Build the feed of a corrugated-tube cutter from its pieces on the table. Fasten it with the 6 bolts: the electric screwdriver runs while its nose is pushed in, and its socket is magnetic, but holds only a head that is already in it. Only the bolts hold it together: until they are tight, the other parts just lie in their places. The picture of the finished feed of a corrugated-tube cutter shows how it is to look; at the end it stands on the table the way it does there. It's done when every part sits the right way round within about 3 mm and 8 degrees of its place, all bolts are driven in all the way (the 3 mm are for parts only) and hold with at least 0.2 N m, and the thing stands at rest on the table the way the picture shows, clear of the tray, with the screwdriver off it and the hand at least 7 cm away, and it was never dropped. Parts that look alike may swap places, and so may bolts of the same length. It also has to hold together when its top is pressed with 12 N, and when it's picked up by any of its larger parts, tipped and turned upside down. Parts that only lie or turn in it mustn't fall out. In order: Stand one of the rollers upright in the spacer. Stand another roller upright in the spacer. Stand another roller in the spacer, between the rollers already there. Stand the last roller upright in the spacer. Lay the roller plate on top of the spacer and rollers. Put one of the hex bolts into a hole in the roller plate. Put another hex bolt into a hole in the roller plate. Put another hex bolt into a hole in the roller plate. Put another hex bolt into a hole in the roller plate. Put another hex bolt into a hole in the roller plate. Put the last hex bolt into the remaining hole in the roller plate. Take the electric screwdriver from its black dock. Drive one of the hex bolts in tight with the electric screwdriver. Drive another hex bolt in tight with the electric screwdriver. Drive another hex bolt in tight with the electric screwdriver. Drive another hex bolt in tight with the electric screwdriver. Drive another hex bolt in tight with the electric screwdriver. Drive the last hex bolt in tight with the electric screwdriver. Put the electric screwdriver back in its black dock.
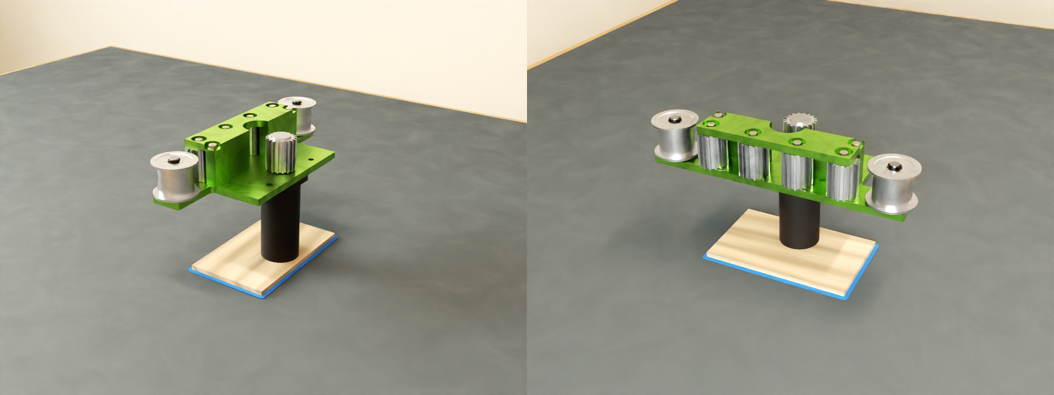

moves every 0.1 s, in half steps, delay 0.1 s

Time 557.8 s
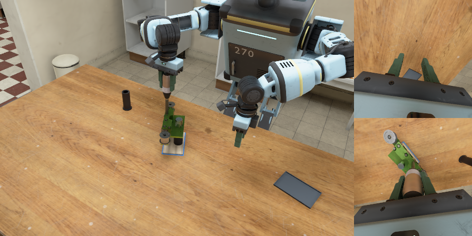C538 R494649487499600500416499554037e473616558 L560673438500600500545499589044e632596448

R499512497
hold
R502512497
R503512499
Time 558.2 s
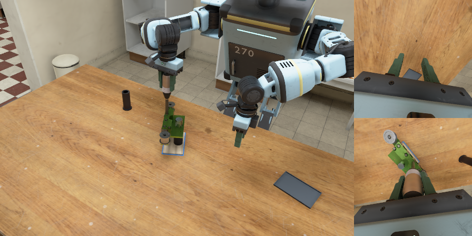C538 R494649487499600500416499554037e474619556 L560673438500600501545499589044e632596448

R503512502
hold
R501512503
R498514503
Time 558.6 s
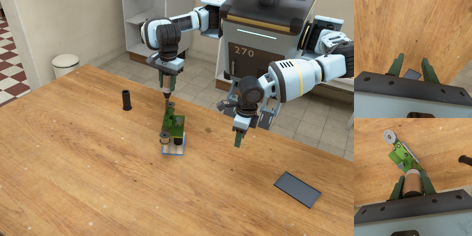C538 R494649487498600500416499554037e473619557 L559673438500600501545499589044e632596448

R497512501
hold
R500514500
R503514499
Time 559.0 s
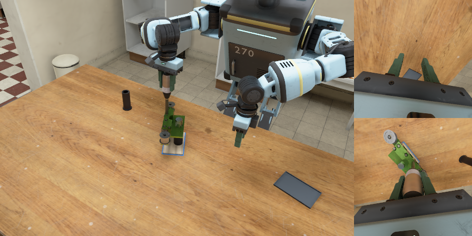C538 R494649487499600500416500554037e473619557 L560673438500600500545499589044e632596448

hold
hold
R500512500
hold
hold
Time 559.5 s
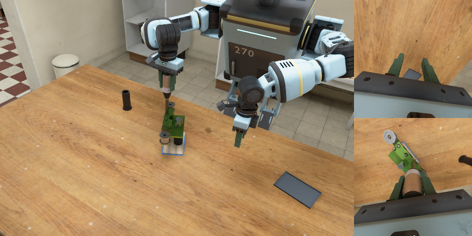C538 R494649487499600500416499554037e473619557 L560673438500600500545499589044e632596448

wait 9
R499512497
hold
R504512498
R504512500
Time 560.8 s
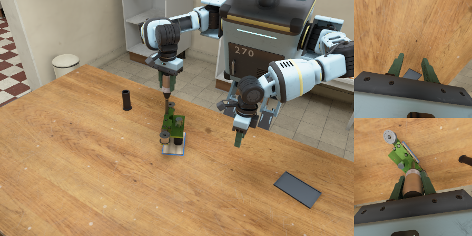C538 R494649487499600500416499554037e474619557 L560673438500600500545499589044e632596448

R505512503
R502512504
R500512504
R496512502
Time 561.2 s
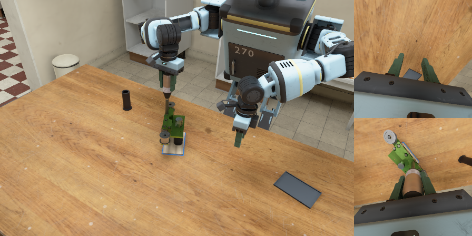C538 R494649487498600499416499554037e473619557 L559673438500600501545499589044e632596448

R496514500
hold
R501514498
R503514499
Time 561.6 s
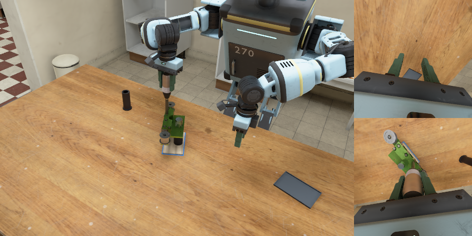C538 R494649487500600500416500554037e473619557 L560673438500600500545499589044e632596448

hold
hold
R500512500
hold
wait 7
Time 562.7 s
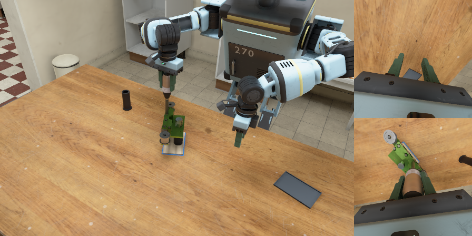C538 R494649487499600500416499554037e473619557 L560673438500600500545499589044e632596448

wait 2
R499512497
hold
R502512497
R506512499
R506512502
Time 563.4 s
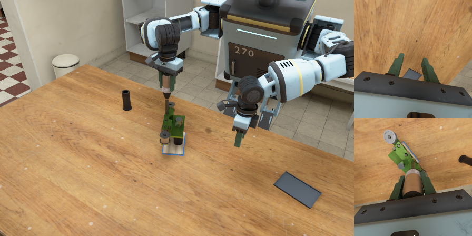C538 R494649487499600501416499554037e474619556 L560673438500600500545499589044e632596448

R504512505
R500512504
R498512503
R494512501
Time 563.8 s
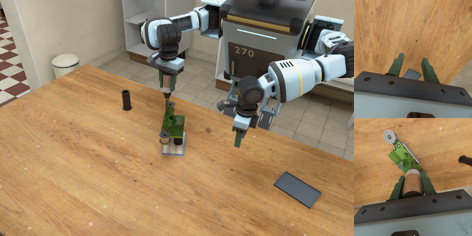C538 R494649487498600499416499554037e473619557 L560673438500600501545499589044e632596448

R496514500
R498514499
R503514499
hold
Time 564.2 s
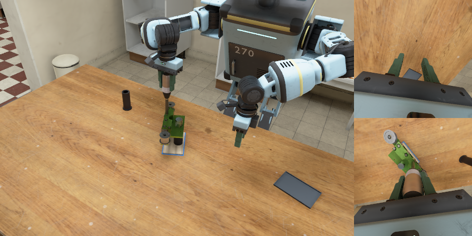C538 R494649487499600500416500554037e473619557 L560673438500600500545499589044e632596448

hold
R500512500
hold
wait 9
R499512497
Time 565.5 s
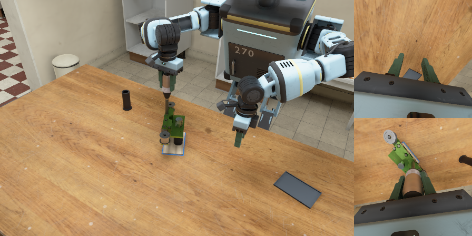C538 R494649487499600500416499554037e473619557 L560673438500600500545499589044e632596448

R498512496
R500512496
R505512496
R507512500
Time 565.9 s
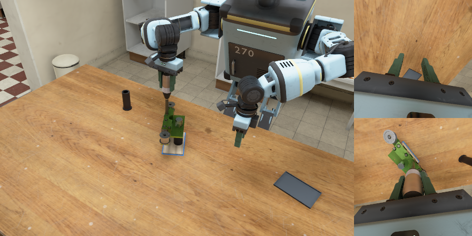C538 R494649487499600501416499554037e474619556 L559673438500600500545499589044e632596448

R507512504
R501512506
R498512506
R495512504
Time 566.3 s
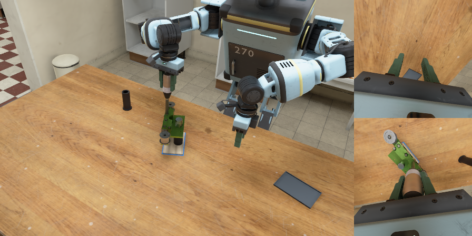C538 R494649487498600499416499554037e473619557 L560673438500600501545499589044e632596448

R496512500
R497514498
R501514498
R503514499
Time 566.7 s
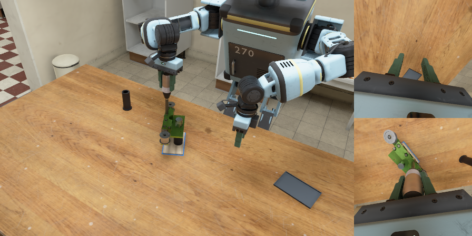C538 R494649487499600500416500554037e473619557 L560673438500600500545499589044e632596448

hold
hold
R500512500
hold
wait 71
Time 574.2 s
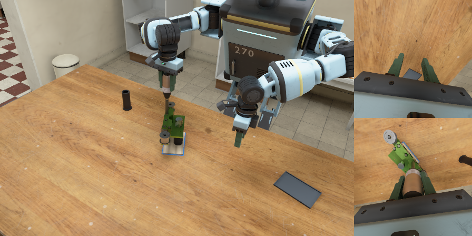C538 R494649487499600500416499554037e473619557 L560673438500600500545499589044e632596448

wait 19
R500510500
R502506501
R502498501e497490501
R500492500e496480502
R500488500
R502480501e499476502
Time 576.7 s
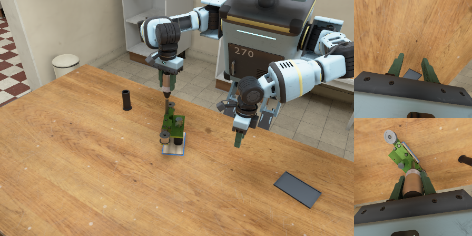C538 R494648487499600500416499554037e473616557 L559673438500600501545499589044e633596448

R503476502
R504480505e500476504
R504486505
R505490503e497480505
